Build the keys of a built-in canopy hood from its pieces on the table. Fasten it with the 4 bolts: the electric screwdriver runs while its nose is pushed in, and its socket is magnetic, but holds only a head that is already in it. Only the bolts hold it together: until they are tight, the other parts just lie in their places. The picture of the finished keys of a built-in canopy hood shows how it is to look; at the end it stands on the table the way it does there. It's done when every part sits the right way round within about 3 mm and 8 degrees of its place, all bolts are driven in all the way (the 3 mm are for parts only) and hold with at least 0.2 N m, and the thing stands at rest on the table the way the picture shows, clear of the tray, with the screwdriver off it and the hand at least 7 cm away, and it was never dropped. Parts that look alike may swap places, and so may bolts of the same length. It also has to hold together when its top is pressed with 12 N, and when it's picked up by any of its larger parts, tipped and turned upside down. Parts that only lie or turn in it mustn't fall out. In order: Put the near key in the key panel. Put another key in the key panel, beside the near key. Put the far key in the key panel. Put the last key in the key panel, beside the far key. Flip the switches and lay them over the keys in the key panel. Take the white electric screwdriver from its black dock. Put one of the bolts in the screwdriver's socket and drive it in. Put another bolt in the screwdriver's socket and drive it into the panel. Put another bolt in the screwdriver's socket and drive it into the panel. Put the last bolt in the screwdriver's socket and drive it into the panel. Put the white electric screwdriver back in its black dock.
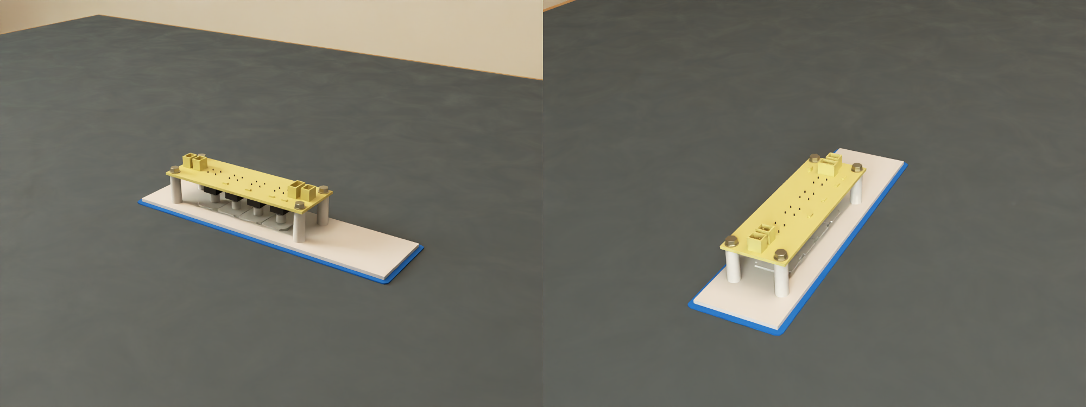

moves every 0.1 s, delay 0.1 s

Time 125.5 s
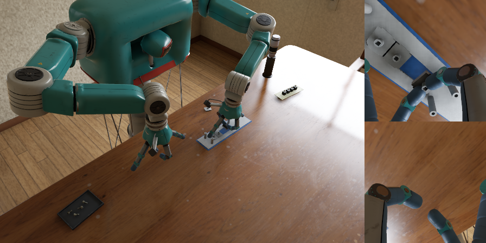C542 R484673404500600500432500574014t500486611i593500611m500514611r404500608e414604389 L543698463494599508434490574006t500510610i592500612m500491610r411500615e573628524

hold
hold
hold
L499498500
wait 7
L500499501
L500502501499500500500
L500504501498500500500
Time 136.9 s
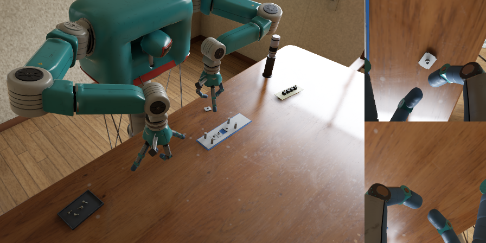C542 R484673404500600500432500574014t500486611i593500611m500514611r404500608e414604389 L526688494500600499402500479015t500514611i593500612m500486611r404500609e582624539

L496519507500493500500e498512501
L499511503500497500500
L500504501
L500500500
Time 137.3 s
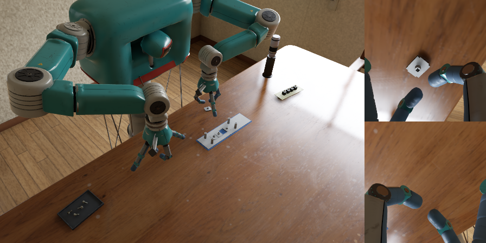C542 R484673404500600500432500574014t500486611i593500611m500514611r404500608e414604389 L525696496500600500405500469015t500514611i593500612m500486611r404500609e581630540

hold
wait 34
L499499500
L500502498500498500500
L501506497500497500500
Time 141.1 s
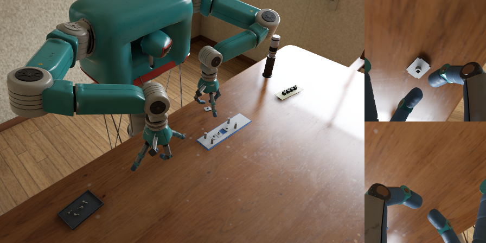C542 R484673404500600500432500574014t500486611i593500611m500514611r404500608e414604389 L525696496500600500405500469015t500514611i593500612m500486611r404500609e581630540

L501507497500496500500
L501506497500497500500
L501506497
L500506498
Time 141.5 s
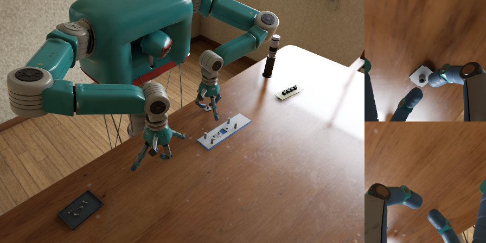C542 R484673404500600500432500574014t500486611i593500611m500514611r404500608e414604389 L526700494500600500407500464015t500514611i593500612m500486611r404500609e580633540

L500504498
L500503498
L500501499
hold
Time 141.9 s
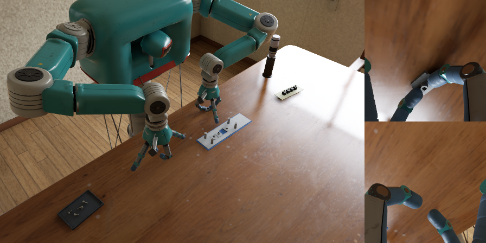C542 R484673404500600500432500574014t500486611i593500611m500514611r404500608e414604389 L526702493500600500407500464014t500514611i593500612m500486611r404500609e580634540

Lt500496500m500504500
hold
Lt500496501m500504501
Lt500496501m500504501
Lt500496501m500499501
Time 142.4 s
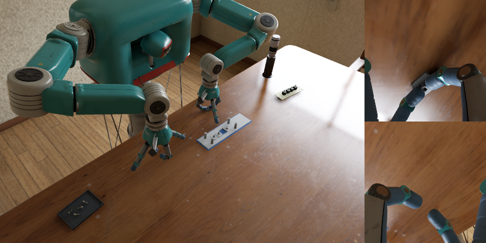C542 R484673404500600500432500574014t500486611i593500611m500514611r404500608e414604389 L526702493500600500407500464007t500510610i593500612m500490610r404500609e580634539

Lt500500499i503500497m500502499
Li502500499m500502498r503500502
Li501500499r504500503
Lr505500504
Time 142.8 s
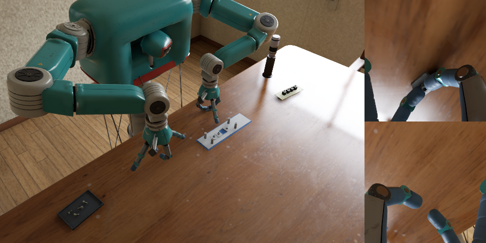C542 R484673404500600500432500574014t500486611i593500611m500514611r404500608e414604389 L526702493500600500407500464005t500509610i593500612m500490610r405500609e580634539

L499498500i499500501m500501500
L499496500i497500502r503500502
L500491500
L500485499500502500500i498500501r501500501
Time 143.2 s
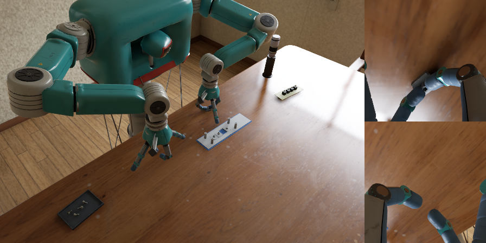C542 R484673404500600500432500574014t500486611i593500611m500514611r404500608e414604389 L526702493500600500407500464006t500509610i593500612m500490610r410500613e580634539

L501478497500507500500i498500501
L503471493500512500500i499500501
L505466487501518501500
L506463481501525502500m500502499
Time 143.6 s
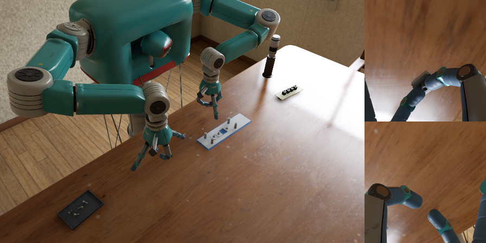C542 R484673404500600500432500574014t500486611i593500611m500514611r404500608e414604389 L527693491500600500404500474006t500509610i589500614m500490611r410500614e581628538

L509466474501530502500
L512472468501531502500
L513484464501532503500
L514496462501533503500
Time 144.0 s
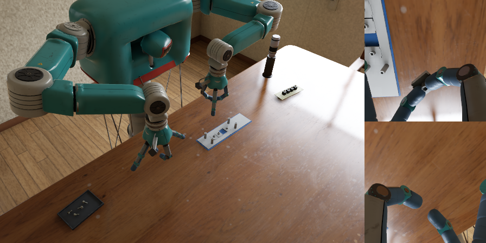C542 R484673404500600500432500574014t500486611i593500611m500514611r404500608e414604389 L531680480497600503401497514006t500509610i589500614m500490610r410500614e580618533

L513511464500532502500
L511523469500531502500
L508530477500526502500
L506531483500520502500
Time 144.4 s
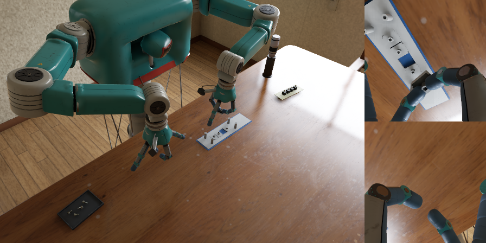C542 R484673404500600500432500574014t500486611i593500611m500514611r404500608e414604389 L537684465495600506419493557006t500510610i589500614m500490610r410500614e575621525

L504527490499514501500
L502520495499508501500
L500512498
L499506500t500499500
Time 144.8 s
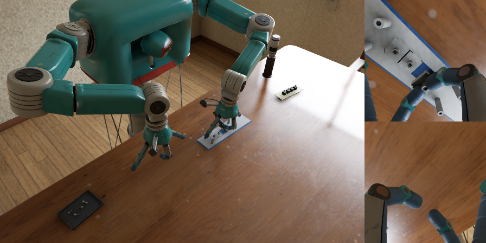C542 R484673404500600500432500574014t500486611i593500611m500514611r404500608e414604389 L539696460494600507433491574006t500510610i589500614m500490610r410500614e572627521

L499502500
hold
hold
L499498501
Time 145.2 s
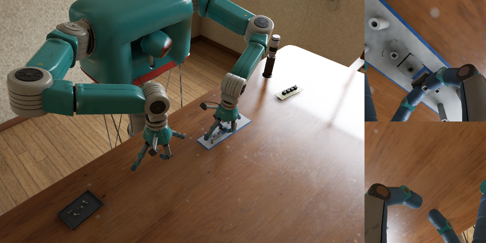C542 R484673404500600500432500574014t500486611i593500611m500514611r404500608e414604389 L539698460494600507434491574006t500509611i589500614m500490610r410500614e571629521

hold
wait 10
L500500500
L499502499
L498504498
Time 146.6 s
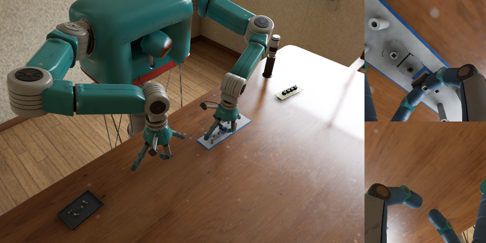C542 R484673404500600500432500574014t500486611i593500611m500514611r404500608e414604389 L539698460494600507433491574006t500509611i589500614m500490610r410500614e571629521

L497503498
L496500497
L495499497
L496498498
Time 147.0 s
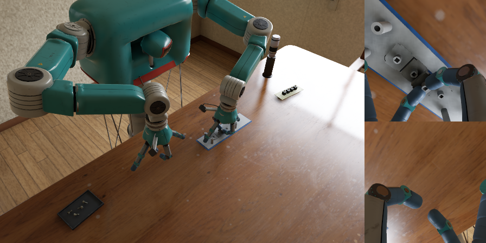C542 R484673404500600500432500574014t500486611i593500611m500514611r404500608e414604389 L538700458494600507434491574006t500509611i589500614m500490610r410500614e570630519

hold
L501498502
L503497504
L504497504
